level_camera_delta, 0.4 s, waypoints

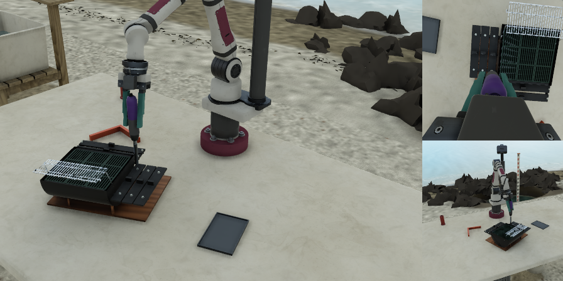R -209 604 1184, -6 97 -25, -97 0 25, 29. Camera 839, 1 49 87, 100 -1 0

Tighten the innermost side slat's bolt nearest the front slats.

R500503500500500500471
